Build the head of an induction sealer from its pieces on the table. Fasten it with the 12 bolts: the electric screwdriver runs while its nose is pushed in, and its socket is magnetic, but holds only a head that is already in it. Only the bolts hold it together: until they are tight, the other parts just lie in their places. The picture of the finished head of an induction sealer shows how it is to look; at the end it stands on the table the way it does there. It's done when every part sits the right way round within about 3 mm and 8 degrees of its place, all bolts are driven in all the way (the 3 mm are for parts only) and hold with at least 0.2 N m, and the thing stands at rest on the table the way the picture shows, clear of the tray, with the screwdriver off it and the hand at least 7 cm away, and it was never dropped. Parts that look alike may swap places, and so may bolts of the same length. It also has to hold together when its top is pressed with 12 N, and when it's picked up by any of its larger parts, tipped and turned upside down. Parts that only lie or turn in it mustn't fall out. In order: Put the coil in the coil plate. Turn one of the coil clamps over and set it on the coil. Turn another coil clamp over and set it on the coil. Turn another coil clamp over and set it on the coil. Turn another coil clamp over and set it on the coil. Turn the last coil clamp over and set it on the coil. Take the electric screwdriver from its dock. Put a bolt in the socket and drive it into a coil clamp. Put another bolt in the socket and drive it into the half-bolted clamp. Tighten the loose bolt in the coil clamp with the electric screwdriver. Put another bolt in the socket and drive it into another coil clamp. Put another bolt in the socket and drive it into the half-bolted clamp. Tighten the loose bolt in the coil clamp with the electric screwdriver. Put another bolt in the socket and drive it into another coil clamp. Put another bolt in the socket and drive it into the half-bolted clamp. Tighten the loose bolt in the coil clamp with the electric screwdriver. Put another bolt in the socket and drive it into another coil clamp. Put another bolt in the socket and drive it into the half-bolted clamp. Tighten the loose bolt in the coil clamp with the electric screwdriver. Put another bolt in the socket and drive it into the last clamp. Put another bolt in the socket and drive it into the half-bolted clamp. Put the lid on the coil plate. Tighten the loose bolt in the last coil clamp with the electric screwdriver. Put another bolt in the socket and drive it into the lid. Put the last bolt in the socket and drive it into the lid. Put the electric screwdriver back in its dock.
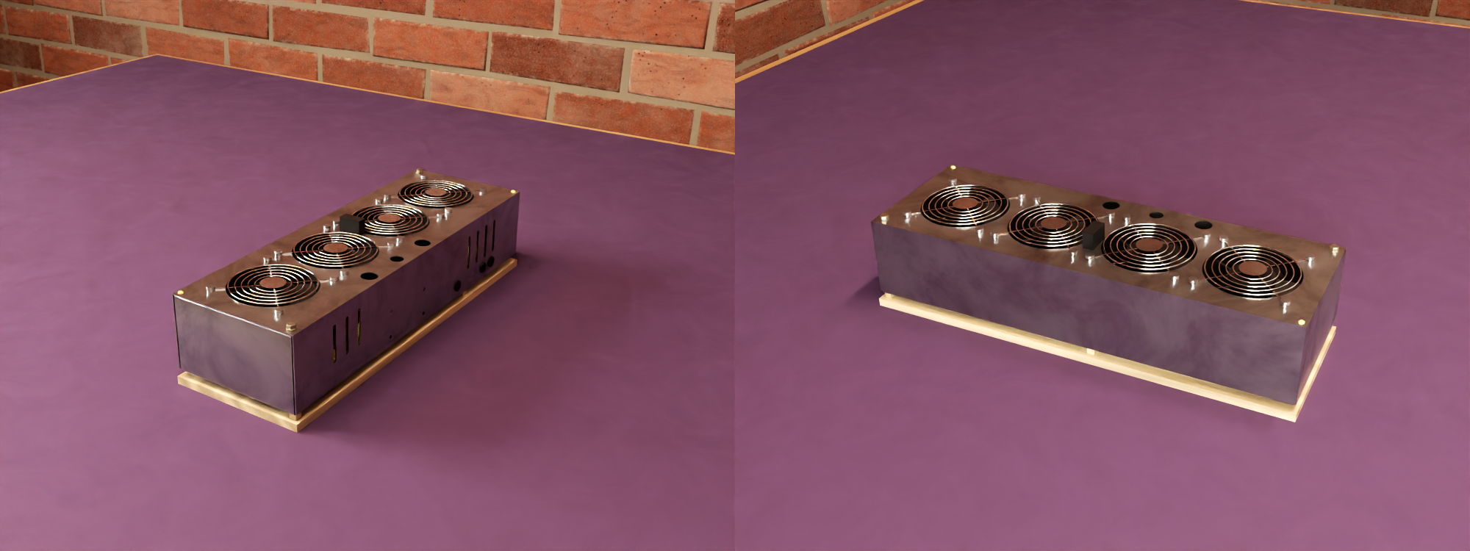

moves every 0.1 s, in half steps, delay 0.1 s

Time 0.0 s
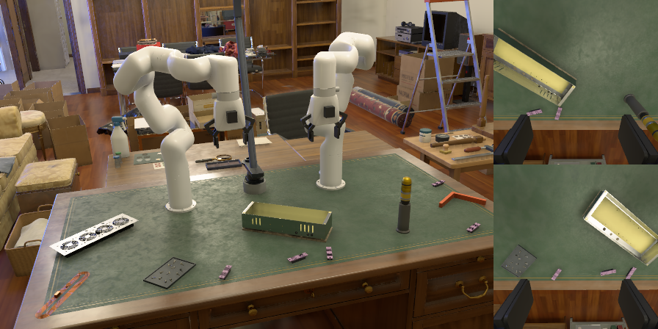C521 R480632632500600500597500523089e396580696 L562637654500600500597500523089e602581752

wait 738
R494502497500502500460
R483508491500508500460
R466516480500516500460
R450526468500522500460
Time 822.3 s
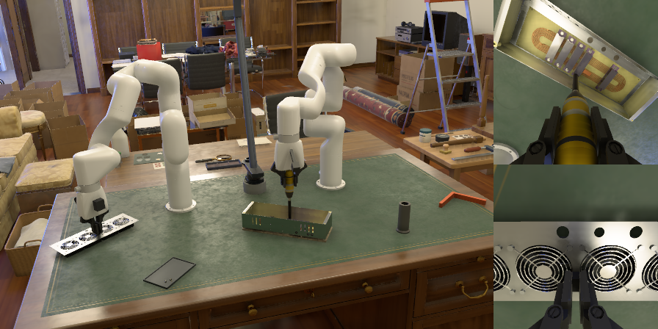C521 R353707634500600500566500575007e412577686 L530674646500600499401500483032e579575733

hold
hold
hold
hold
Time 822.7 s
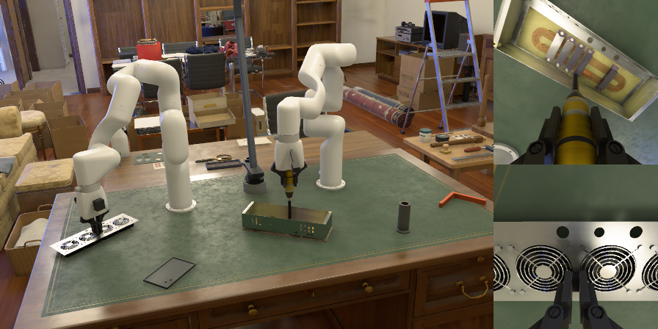C521 R353707634500600500566500575007e412577686 L530674646500600499401500483032e579575733

hold
L500498500
hold
hold
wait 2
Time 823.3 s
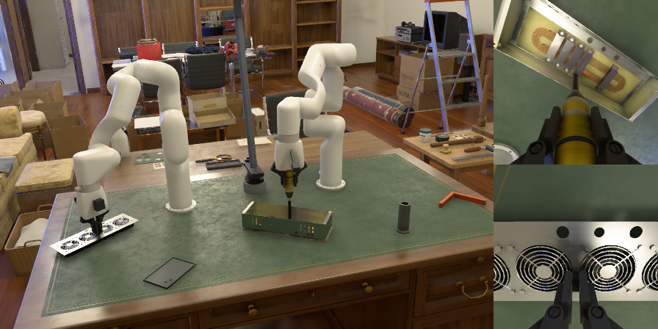C521 R353707634500600500566500575007e412577686 L530674646500600499401500483032e579575733

hold
hold
hold
hold
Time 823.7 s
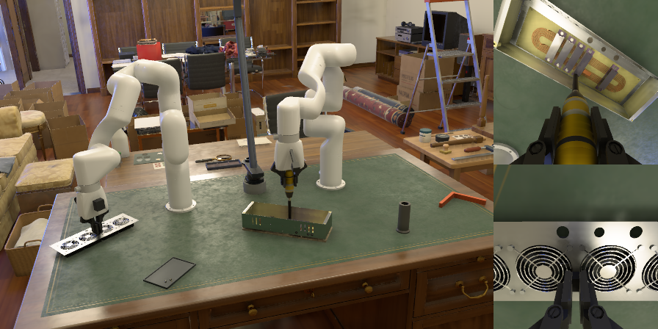C521 R353707634500600500566500575007e412577686 L530674646500600499401500483032e579575733

hold
hold
hold
L500502500
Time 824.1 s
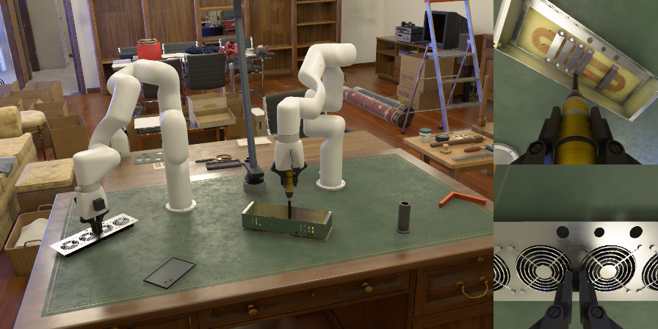C521 R353707634500600500566500575007e412577686 L530674646500600499401500483032e579575733

L501506502
L501510502
L502514503
hold
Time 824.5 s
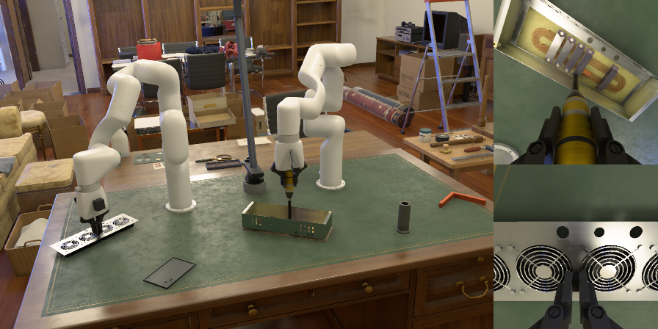C521 R353707634500600500566500575007e412577686 L530675646500600499401500483032e579575733

L502512503
L502512503
hold
L502512503
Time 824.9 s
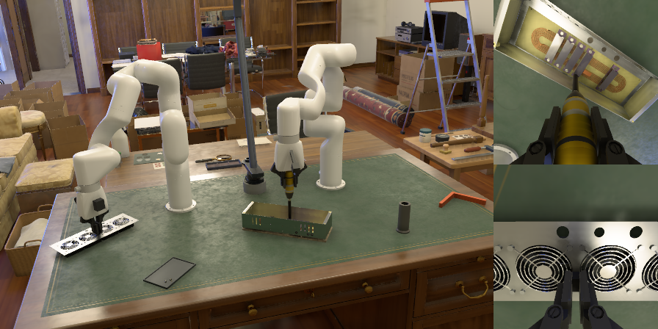C521 R353707634500600500566500575007e412577686 L530675646500600499401500483032e579575733

hold
L501512502
hold
L501512502
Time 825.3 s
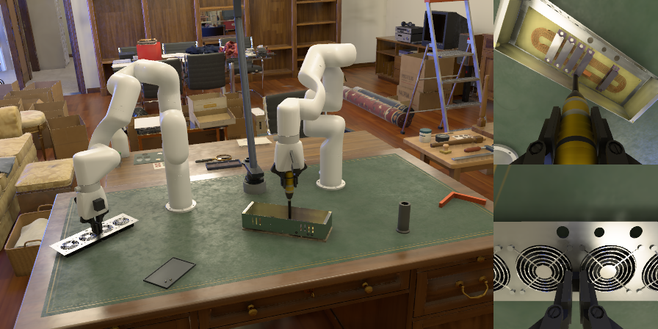C521 R353707634500600500566500575007e412577686 L530675646500600499401500483032e579575733

L502512503
hold
L502512503
hold
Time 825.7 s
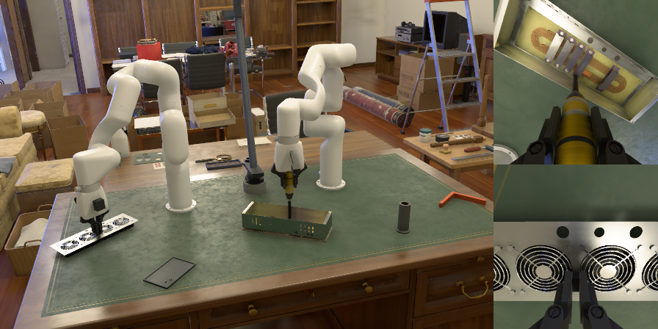C521 R353707634500600500566500575007e412577686 L530675646500600499401500483032e579575733

hold
hold
hold
hold
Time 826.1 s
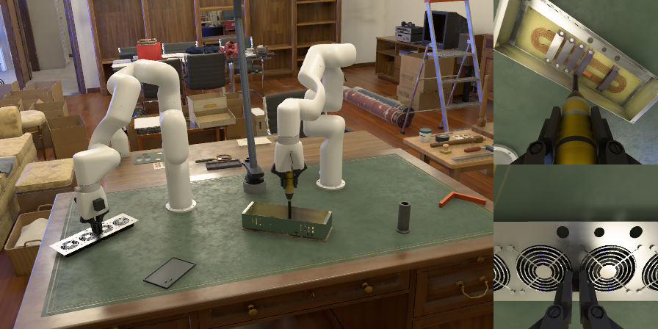C521 R353707634500600500566500575007e412577686 L530676646500600499401500483032e579575733

hold
hold
hold
hold
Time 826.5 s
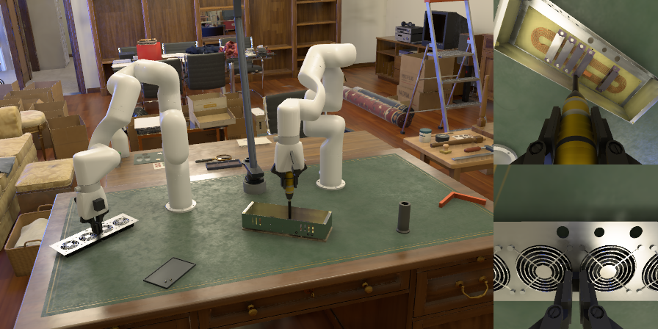C521 R353707634500600500566500575007e412577686 L530676646500600499401500483032e579575733

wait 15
L501508502
L501504502
L501500502500498500500
L500498500500494500500
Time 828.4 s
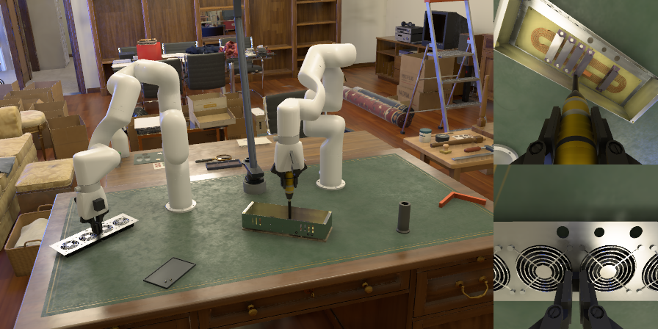C521 R353707634500600500566500575007e412577686 L530675646500600499401500483032e579575733

L500496500500492500500
L499494498500494500500
L499492498500496500500
L498490497
